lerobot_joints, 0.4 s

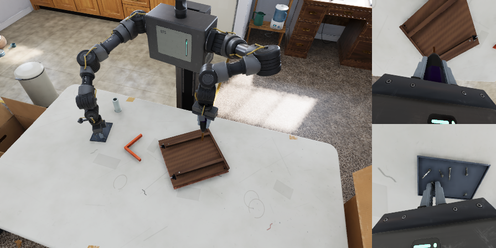R joints 76 21 -100 60 -70 -4 -2, 604 -248 15, 0 0 -100, -76 -65 0, 8. L joints 123 47 -122 122 -72 14 -19, 448 331 266, 0 0 -100, 0 -100 0, 34. Torso joints 748. Base. Camera 1174 589 1166, -58 -28 -76, -45 89 1
{"right_j1.pos": 76.0, "right_j2.pos": 21.5, "right_j3.pos": -100.0, "right_j4.pos": 59.9, "right_j5.pos": -70.4, "right_j6.pos": -3.9, "right_j7.pos": -1.9, "right_grip.pos": 7, "left_j1.pos": 122.6, "left_j2.pos": 46.7, "left_j3.pos": -122.1, "left_j4.pos": 122.0, "left_j5.pos": -72.3, "left_j6.pos": 14.5, "left_j7.pos": -18.9, "left_grip.pos": 31, "t1.pos": 747.7, "forward.pos": 0.0, "left.pos": 0.0, "turn_left.pos": 0.0}

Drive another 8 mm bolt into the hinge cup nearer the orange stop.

{"right_j1.pos": 76.0, "right_j2.pos": 21.6, "right_j3.pos": -100.0, "right_j4.pos": 60.1, "right_j5.pos": -70.5, "right_j6.pos": -3.9, "right_j7.pos": -1.9, "right_grip.pos": 5, "left_j1.pos": 122.8, "left_j2.pos": 46.7, "left_j3.pos": -122.0, "left_j4.pos": 122.1, "left_j5.pos": -72.4, "left_j6.pos": 14.6, "left_j7.pos": -18.8, "left_grip.pos": 0, "t1.pos": 747.7, "forward.pos": 0.0, "left.pos": 0.0, "turn_left.pos": 0.0}
